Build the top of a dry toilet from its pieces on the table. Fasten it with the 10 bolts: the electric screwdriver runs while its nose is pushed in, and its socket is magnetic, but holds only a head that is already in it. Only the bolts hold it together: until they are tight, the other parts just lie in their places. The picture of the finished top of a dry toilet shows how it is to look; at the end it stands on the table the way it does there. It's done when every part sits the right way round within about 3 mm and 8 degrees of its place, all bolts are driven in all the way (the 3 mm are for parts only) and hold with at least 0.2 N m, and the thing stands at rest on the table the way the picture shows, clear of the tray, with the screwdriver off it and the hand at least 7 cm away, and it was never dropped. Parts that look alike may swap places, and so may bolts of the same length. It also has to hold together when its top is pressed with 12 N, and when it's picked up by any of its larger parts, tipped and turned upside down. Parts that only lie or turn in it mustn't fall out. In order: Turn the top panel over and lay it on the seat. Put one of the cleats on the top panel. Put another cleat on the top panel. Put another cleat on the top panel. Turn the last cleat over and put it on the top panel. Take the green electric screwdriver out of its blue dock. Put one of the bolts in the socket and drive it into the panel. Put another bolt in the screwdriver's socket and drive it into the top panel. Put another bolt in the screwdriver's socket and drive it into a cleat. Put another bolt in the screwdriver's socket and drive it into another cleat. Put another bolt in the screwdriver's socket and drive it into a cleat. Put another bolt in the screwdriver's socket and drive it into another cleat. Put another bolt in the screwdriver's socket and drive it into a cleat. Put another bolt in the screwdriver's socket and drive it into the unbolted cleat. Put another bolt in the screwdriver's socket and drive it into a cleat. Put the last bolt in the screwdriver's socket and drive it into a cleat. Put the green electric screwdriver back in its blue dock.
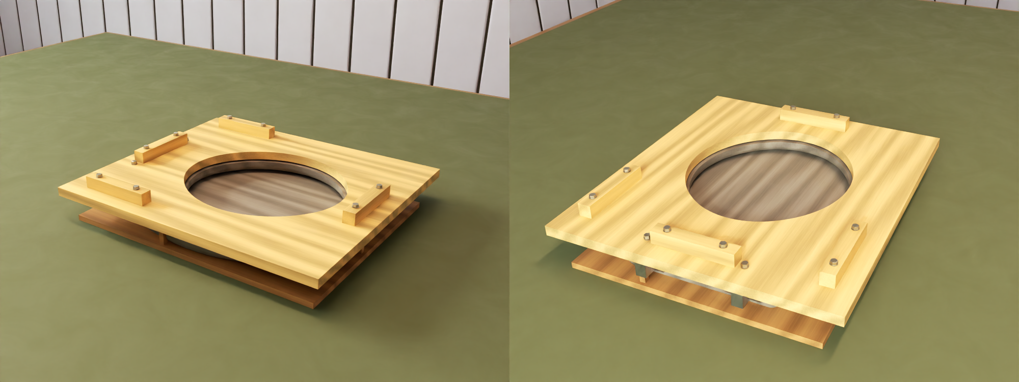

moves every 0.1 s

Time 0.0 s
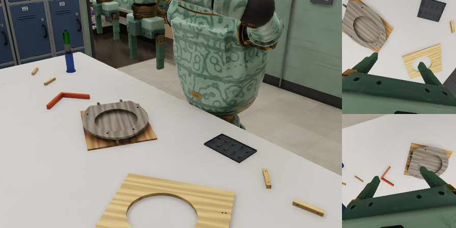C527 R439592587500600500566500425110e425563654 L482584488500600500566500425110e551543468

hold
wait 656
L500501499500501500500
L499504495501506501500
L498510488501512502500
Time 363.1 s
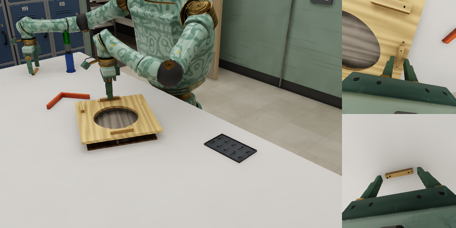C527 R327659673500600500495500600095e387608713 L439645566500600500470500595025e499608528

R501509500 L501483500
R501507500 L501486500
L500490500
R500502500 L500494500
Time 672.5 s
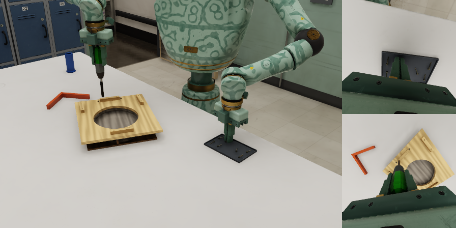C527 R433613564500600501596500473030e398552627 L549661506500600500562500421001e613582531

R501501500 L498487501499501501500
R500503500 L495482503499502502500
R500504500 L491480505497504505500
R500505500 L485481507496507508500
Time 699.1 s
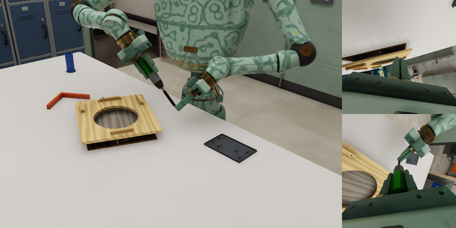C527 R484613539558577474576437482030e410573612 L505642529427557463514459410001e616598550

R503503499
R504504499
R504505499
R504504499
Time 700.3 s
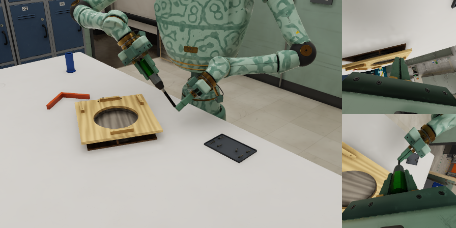C527 R485614538558577474576437482030e410574612 L505642529427557463514459410001e616598550

hold
hold
hold
Re498494498
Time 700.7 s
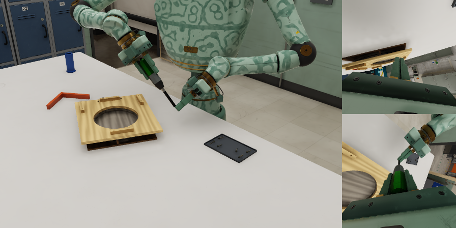C527 R485614538558577474576437482030e410573612 L505642529427557463514459410001e616597550

hold
hold
hold
hold
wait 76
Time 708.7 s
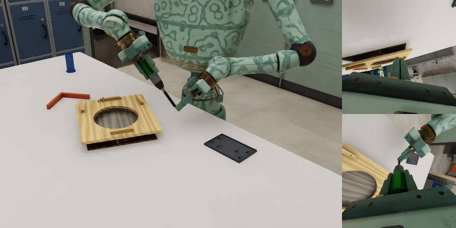C527 R485614538558577474576437482030e410572611 L505642529427557463514459410001e616597550

L500499500499500500515
L500500500499500500509
hold
L502499501
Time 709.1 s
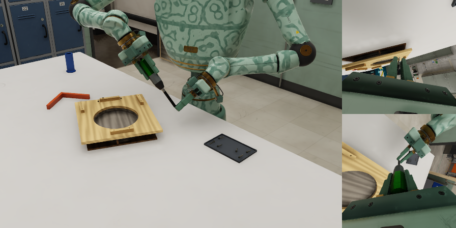C527 R485614538558577474576437482030e410572611 L505642529427557463514458410010e616598550

R499497501 L504497503
R495494502 L507495504501500500500
R490492503500500501500 L511493504
R482490505501500503500 L514494501504498498500
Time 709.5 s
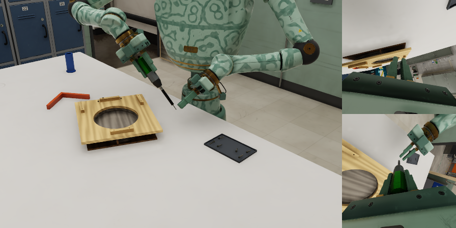C527 R482612539557578474577438482030e409571612 L508640530427558463514459410010e619596550

R472488507503500506500 L516498497507496496500
R462487509504500509500 L515502491509495495500e505488486
R454487510505500512500 L514506486511494493500
R449488510506500514500 L513508482513493492500
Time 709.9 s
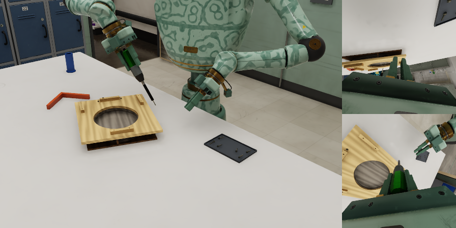C527 R466607543545587479584451479030e403562616 L514641526435569467518471406010e621592546

R447489510506500514500 L513508482514492491500
R447491511506500514500 L514508482513491491500
R446492511506500514500 L514507482513491490500
R446493511507500514500 L514507483513491490500
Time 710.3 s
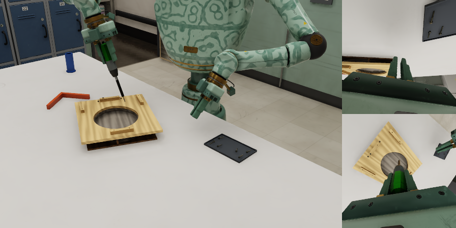C527 R444604548527595488592471475030e400553620 L520645518449582473527486405010e619588540

R446495511507500514500 L514506483512491490500
R447496511506500514500 L515506483511490490500
R448496512506500514500 L515506483511490490500
R455500510505500512500 L515506484511490490500
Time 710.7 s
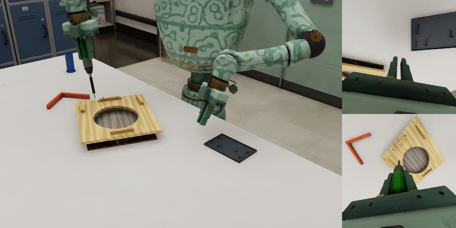C527 R423603553508600497596491474030e398548624 L526647511465592482539497408010e616585535

R465505508504500509500 L515505483510489489500
R478509505503500507500 L516504483509489489500
R488511503 L516503483509489489500
R496509501 L516503484509489489500
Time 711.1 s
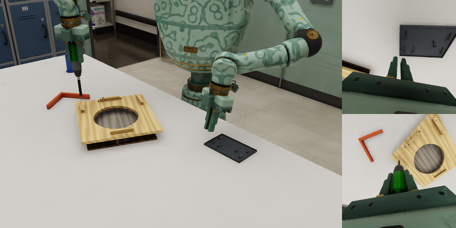C527 R414607554501600500596499474030e398549625 L532649504482598490554501416010e611583530

R499505501 L516503484508489488500
L514505486507490489500
L513507487506492491500
L509511491504494493500
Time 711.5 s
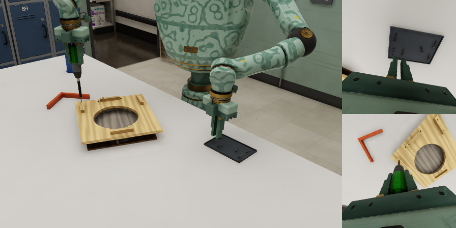C527 R414608554501600500596499474030e398549625 L538652498497600499564501424010e604581527

L506514494502496495500
R500499501 L503513498
L502510500
L501505500
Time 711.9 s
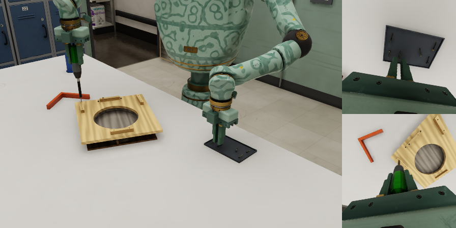C527 R414608554501600500596499473030e398549625 L539656497500600500566499425010e601583527

L500502500
hold
L500499501500499500500
hold
hold
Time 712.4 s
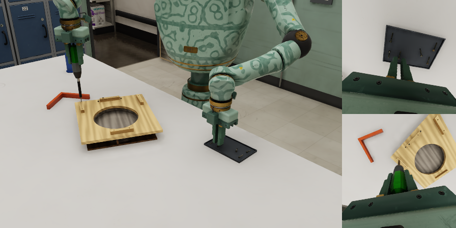C527 R414608554501600500596499473030e398549625 L539657497500600500567499426010e601583527

hold
hold
hold
hold
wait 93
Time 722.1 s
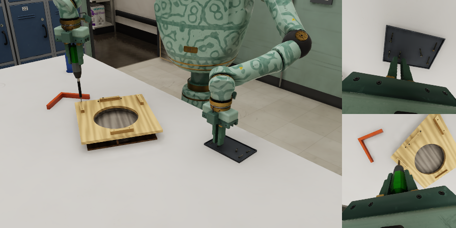C527 R414608554501600500596499473030e398549625 L539657497500600500567499426010e601583527

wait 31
R500499500 L502501502
L504501504
R499500500 L505501505
L505501504
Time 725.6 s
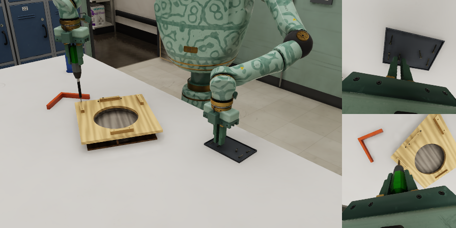C527 R414609554501600500596499473030e398549625 L540657498500600499567499426010e602583527

R499500501 L504502504
L504502504500499501500
R500500501 L503503503
L501503501500500500500
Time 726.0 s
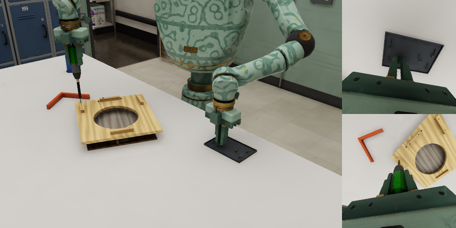C527 R414609554501600500596499473030e398550625 L541658499500600500568500426010e604583528

R500500501 L500504500
R500501500 L500504500
L500504500
R501500500 L500503500
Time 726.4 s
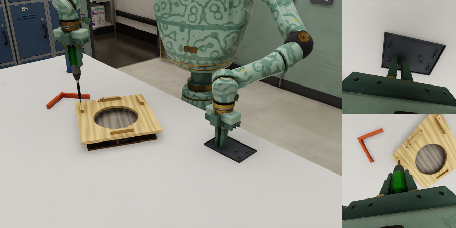C527 R414610554501600500596499473030e398550625 L541660499500600500567500426010e603584528

R501500501
R501501501 L501501501
R500503501
R500503500
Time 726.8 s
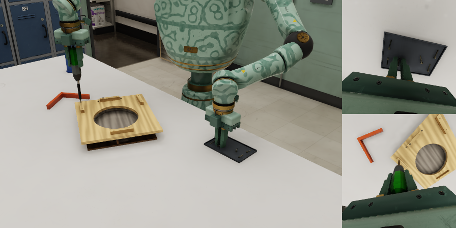C527 R414611554501600500596499473030e398550625 L541661499500600500567500426010e603584529

R500503500
R500502500
R500501501
R501500501
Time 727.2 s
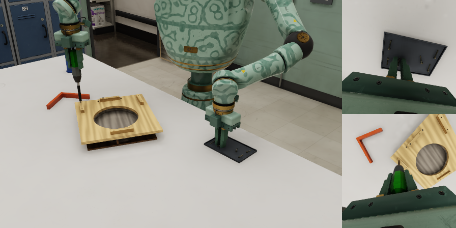C527 R414613554501600500596499473030e398551625 L541661499500600500567500426010e603584529

hold
hold
R500499500
hold
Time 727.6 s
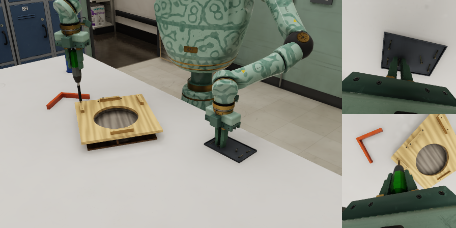C527 R414613554501600500596499473030e398551625 L541661499500600500567500426010e603584529

Le499504504
hold
hold
hold
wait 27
